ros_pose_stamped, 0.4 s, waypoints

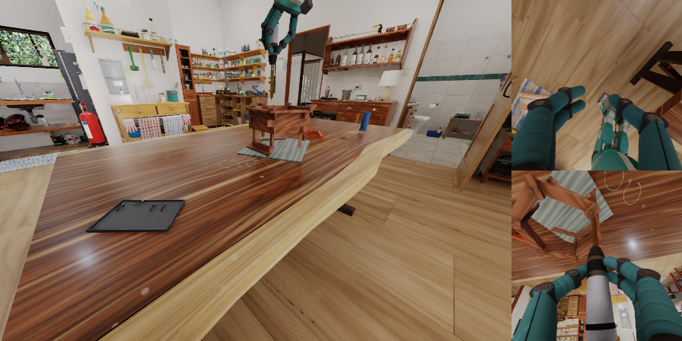R 590 -551 361, 53 -7 -85, 18 98 3, 20, tips 0 -19 145, 12 17 146, -12 18 146. L 419 524 291, 0 0 -100, 55 -83 0, 33, tips 0 26 146, 12 -24 147, -12 -24 146. Base. Head -44 25. Camera 169 -64 237, 65 -63 -42, -70 -72 0
right_pose: {position: {x: 0.5896, y: -0.5510, z: 0.3607}, orientation: {x: 0.093, y: 0.957, z: -0.011, w: 0.276}}
right_gripper: {position: 0.0200}
right_thumb: {thumb_x: 0.0000, thumb_y: -0.0195, thumb_z: 0.1449}
right_index: {index_x: 0.0115, index_y: 0.0172, index_z: 0.1463}
right_middle: {middle_x: -0.0115, middle_y: 0.0182, middle_z: 0.1460}
left_pose: {position: {x: 0.4194, y: 0.5237, z: 0.2912}, orientation: {x: 0.957, y: 0.289, z: -0.002, w: 0.001}}
left_gripper: {position: 0.0331}
left_thumb: {thumb_x: 0.0000, thumb_y: 0.0260, thumb_z: 0.1458}
left_index: {index_x: 0.0115, index_y: -0.0244, index_z: 0.1471}
left_middle: {middle_x: -0.0115, middle_y: -0.0241, middle_z: 0.1463}
base: {forward: 0.0000, left: 0.0000, turn_left: 0.000}
head: {pan: -0.769, tilt: 0.435}

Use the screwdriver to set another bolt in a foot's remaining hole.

right_pose: {position: {x: 0.5908, y: -0.5514, z: 0.3569}, orientation: {x: 0.093, y: 0.957, z: -0.011, w: 0.276}}
right_gripper: {position: 0.0051}
right_thumb: {thumb_x: 0.0000, thumb_y: 0.0053, thumb_z: 0.1334}
right_index: {index_x: 0.0115, index_y: -0.0011, index_z: 0.1393}
right_middle: {middle_x: -0.0115, middle_y: -0.0055, middle_z: 0.1352}
left_pose: {position: {x: 0.4191, y: 0.5240, z: 0.2919}, orientation: {x: 0.957, y: 0.289, z: -0.001, w: 0.002}}
left_thumb: {thumb_x: 0.0000, thumb_y: 0.0259, thumb_z: 0.1459}
left_index: {index_x: 0.0115, index_y: -0.0245, index_z: 0.1470}
left_middle: {middle_x: -0.0115, middle_y: -0.0240, middle_z: 0.1463}
